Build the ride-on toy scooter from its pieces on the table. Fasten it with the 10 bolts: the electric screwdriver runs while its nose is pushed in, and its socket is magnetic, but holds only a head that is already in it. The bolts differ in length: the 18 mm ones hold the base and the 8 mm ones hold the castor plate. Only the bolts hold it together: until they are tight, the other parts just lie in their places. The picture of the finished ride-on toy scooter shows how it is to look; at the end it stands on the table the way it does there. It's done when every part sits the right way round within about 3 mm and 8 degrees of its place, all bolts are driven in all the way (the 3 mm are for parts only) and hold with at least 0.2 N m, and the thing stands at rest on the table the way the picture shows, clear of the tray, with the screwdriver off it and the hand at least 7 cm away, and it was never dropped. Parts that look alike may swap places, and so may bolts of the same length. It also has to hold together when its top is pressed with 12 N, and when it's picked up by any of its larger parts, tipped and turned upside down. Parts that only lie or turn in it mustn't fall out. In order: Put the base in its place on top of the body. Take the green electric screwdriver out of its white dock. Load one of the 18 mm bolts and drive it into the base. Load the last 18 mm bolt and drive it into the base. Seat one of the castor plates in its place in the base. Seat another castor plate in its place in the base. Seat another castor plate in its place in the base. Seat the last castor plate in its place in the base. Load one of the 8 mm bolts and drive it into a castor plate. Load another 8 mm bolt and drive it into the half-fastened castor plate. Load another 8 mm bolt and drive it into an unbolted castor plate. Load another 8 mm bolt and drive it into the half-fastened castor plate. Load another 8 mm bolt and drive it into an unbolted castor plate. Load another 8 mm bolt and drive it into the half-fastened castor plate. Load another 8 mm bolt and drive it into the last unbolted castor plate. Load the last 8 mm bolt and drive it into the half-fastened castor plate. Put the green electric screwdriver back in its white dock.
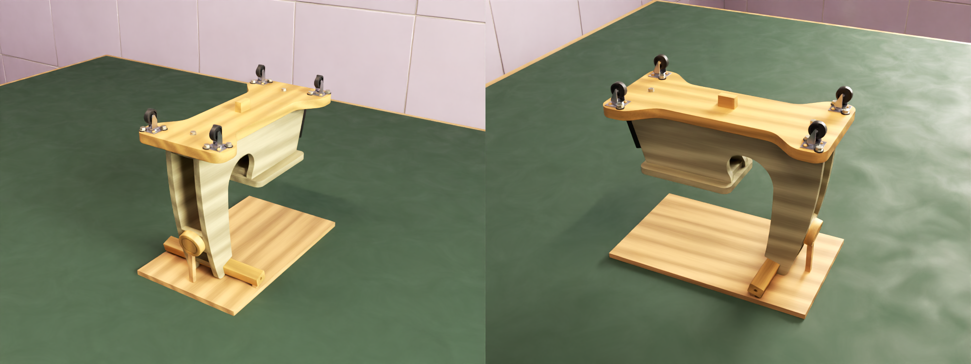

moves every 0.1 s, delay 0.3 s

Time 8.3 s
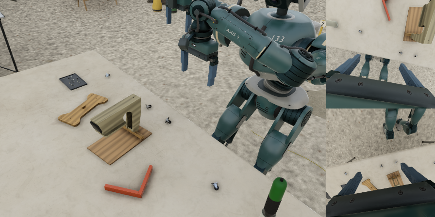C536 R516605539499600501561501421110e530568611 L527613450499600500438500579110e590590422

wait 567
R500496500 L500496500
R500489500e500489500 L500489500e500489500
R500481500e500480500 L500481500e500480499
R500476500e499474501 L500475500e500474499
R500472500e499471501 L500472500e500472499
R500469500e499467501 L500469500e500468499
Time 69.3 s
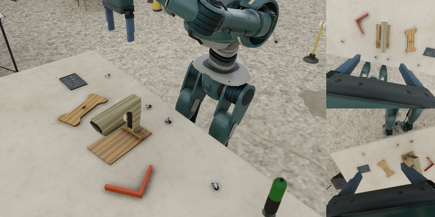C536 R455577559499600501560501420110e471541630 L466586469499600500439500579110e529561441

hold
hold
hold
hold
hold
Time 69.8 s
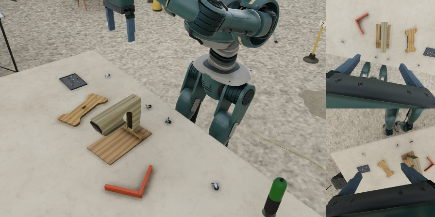C536 R456577559499600501560501420110e471541630 L466586469499600500439500579110e529561441

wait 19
R497500501499501500500
R492500502498504500500
R486501505496507500500
R479502507494511500500
R472504510492514500500e498520514
R466507513491517500500
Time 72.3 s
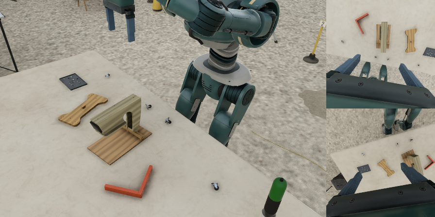C536 R454577560499600499557500418110e471542631 L466586469499600500439500579110e529561441

R462512516490520499500
R458518518490522497500e495536514
R455525519491523496500
R455533519491524495500e492544508
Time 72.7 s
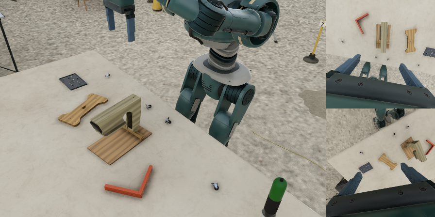C536 R441580565498599487538489408110e469550636 L467586469499600500439500579110e529561441

R456543516492524493500
R457552511494524492500
R461561504496523490500e487552491
R467567495498521490500e486552484
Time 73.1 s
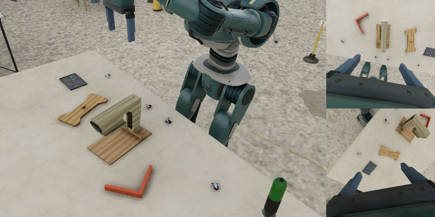C536 R421594574498596472499472404110e465573642 L467586469499600500439500579110e529561441

R473570485500518490500
R479572476502515490500
R485570467505513491500
R492567459507510493500
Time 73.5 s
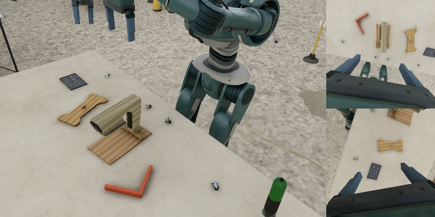C536 R408618574503594467469470410110e461590638 L466586469499600500439500579110e530560441

R498560454508507495500
R502553451509504497500
R504544450510502499500
R506536451510501502500e489515455
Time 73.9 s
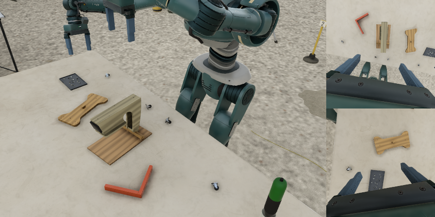C536 R402647559510596473451481415110e454609623 L466586469499600500439500579110e529561441

R507529454509500504500
R506522459508499505500
R506515464508499505500
R505511469507499506500
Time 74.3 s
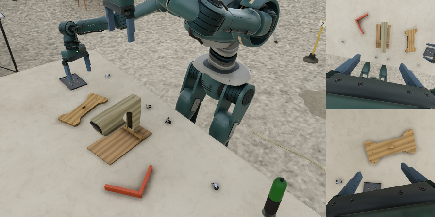C536 R403665539511599487448494415110e448618603 L466586469499600500439500579110e529561441

R504507475505498505500e498498477
R503504481503498504500
R502502488502499503500
hold
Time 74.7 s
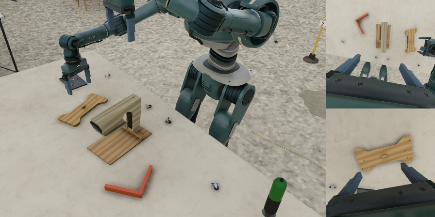C536 R405671524504600498450500414110e446621587 L466586469499600500439500579110e529561441

R500501499
hold
R500500500
hold
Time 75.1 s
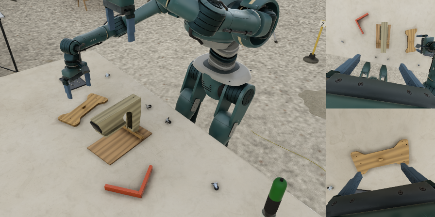C536 R406672519501600501451501413110e446620582 L466586469499600500439500579110e529561441

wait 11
R500500500500500500492
L502499497
R500500500500500500484 L506497493e507495495
R500503500 L514496483e519489487
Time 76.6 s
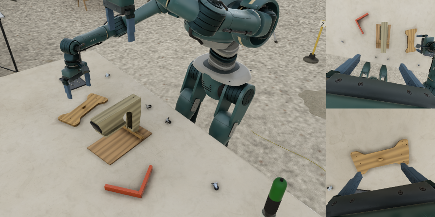C536 R406672520501600501451501413109e446620582 L466586469499600500439500579110e529561441

R500507500500500500481 L523498472e532484479
R501510499 L530500463e541483476
R501510499500500501480 L532500459e545483479
R500510500 L533500458e546483483
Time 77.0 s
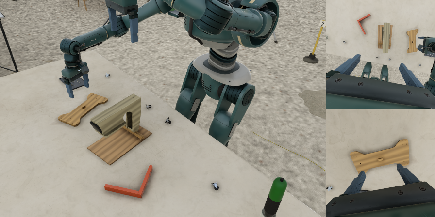C536 R406673520501600501451501413085e446620582 L470585464499600499439500579110e533559438

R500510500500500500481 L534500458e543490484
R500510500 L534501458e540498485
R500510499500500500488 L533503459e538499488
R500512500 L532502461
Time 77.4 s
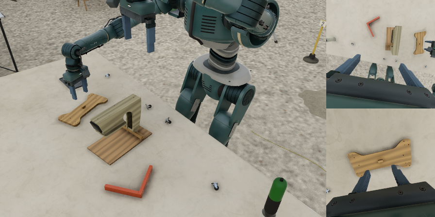C536 R406678519500600501451501413052e447622582 L486585444499600500439499579110e556551427

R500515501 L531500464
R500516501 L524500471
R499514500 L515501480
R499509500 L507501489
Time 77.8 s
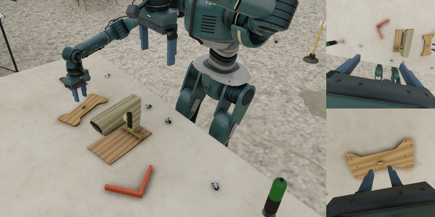C536 R406682519500600501451501413040e448623581 L498586429499600500439499579110e568551423

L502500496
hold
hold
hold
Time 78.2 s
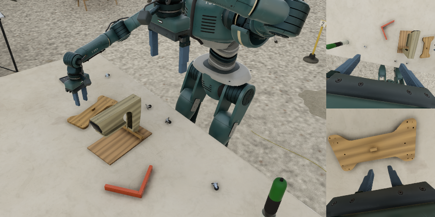C536 R406687519500600501451501413040e449625580 L503586422499600500439499579110e574554420

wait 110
R503497499
R506494498500501500500
R515491495500502500500
R525490491500503500500
R527496490500504500500
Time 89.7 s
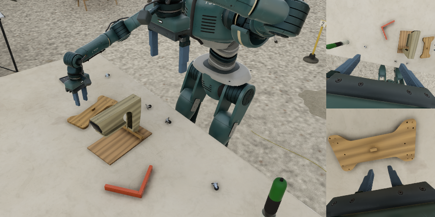C536 R406687519500600501451501413040e449625580 L503586422499600500439500579110e574554420

R523503492500503500500
R514508495500502499500
R505510498
R500507500
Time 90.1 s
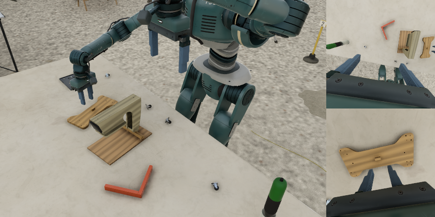C536 R415683516500600501447500415040e449626582 L503586422499600500439500579110e574554420

R500503500
hold
hold
hold
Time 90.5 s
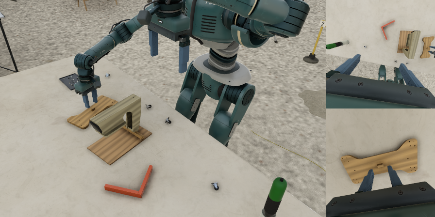C536 R418687515501600501446501416040e450628582 L503586422499600500439500579110e574554420

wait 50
R500501500
R501503499
R501506499
R501506499
R502505500
R502505500
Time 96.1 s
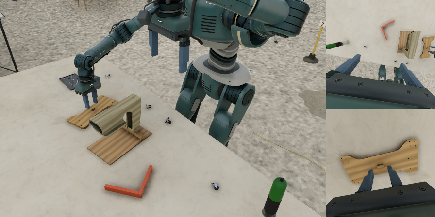C536 R418687514501600501446501416040e451628582 L503586422499600500439500579110e574554420

R501506500
R501506499
R500505499
R500505499
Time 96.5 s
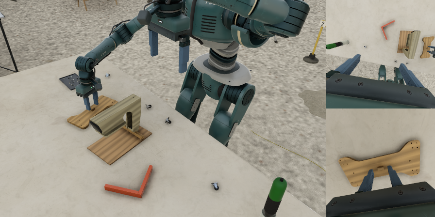C536 R419690514501600501446501416040e451629581 L503586422499600500439500579110e574554420

R500506500
R501506500
hold
hold
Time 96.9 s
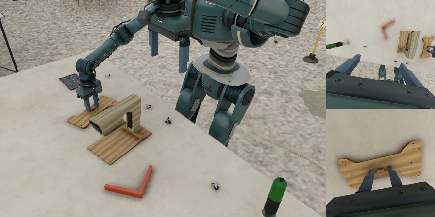C536 R419692514501600501446501416040e452630580 L503586422499600500439500579110e574554420

R500500500
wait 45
R500500500500500500460
hold
hold
hold
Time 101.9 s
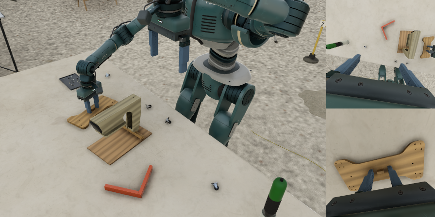C536 R419694514501600501446501416040e452630580 L503586422499600500439500579110e574554420

hold
hold
hold
hold
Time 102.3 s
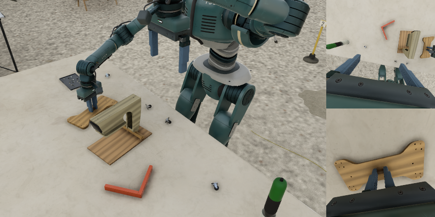C536 R419694514501600501446501416018e452630580 L503586422499600500439500579110e574554420

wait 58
R500496500
R500490500
R501478499
R503465499500501500500e495493503
R504456495500502500500
R504452492500503500500
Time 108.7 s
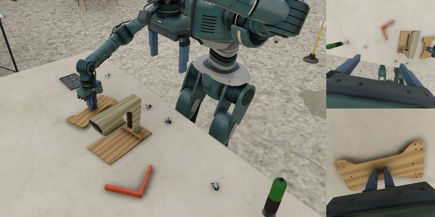C536 R419692514501600500446501416017e452629581 L503586422499600500439500579110e574554420

R505449489
R508447489501502500500
R509447488500503500500e487475489
R509450487500503500500e484466491
